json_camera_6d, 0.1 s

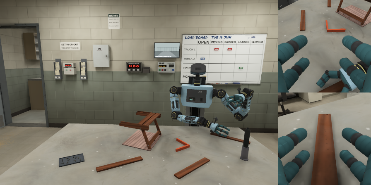R 740 341 1392, 77 34 -54, -61 14 -78, 46, tips 19 -31 131, 19 31 131, -19 31 131, -19 -31 131. L 757 88 1350, -84 41 -36, -45 -16 88, 46, tips 19 31 131, 19 -31 131, -19 -31 131, -19 31 131. Base. Camera 625, 0 -98 -18
{"right": {"position": [0.740, 0.341, 1.392], "rotation": [0.188, -0.928, -0.320, -0.614, 0.143, -0.776], "gripper": 0.046, "thumb": [0.019, -0.031, 0.131], "index": [0.019, 0.031, 0.131], "middle": [-0.019, 0.031, 0.131], "ring": [-0.019, -0.031, 0.131]}, "left": {"position": [0.757, 0.088, 1.350], "rotation": [-0.299, -0.898, -0.322, -0.452, -0.163, 0.877], "gripper": 0.046, "thumb": [0.019, 0.031, 0.131], "index": [0.019, -0.031, 0.131], "middle": [-0.019, -0.031, 0.131], "ring": [-0.019, 0.031, 0.131]}, "base": [0.000, 0.000, 0.000]}

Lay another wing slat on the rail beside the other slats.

{"right": {"position": [0.739, 0.355, 1.395], "rotation": [0.190, -0.928, -0.321, -0.614, 0.143, -0.776], "gripper": 0.046, "thumb": [0.019, -0.031, 0.131], "index": [0.019, 0.032, 0.131], "middle": [-0.019, 0.031, 0.131], "ring": [-0.019, -0.031, 0.131]}, "left": {"position": [0.757, 0.088, 1.350], "rotation": [-0.300, -0.898, -0.321, -0.452, -0.163, 0.877], "gripper": 0.046, "thumb": [0.019, 0.031, 0.131], "index": [0.019, -0.031, 0.131], "middle": [-0.019, -0.031, 0.131], "ring": [-0.019, 0.031, 0.131]}, "base": [0.000, 0.000, 0.000]}
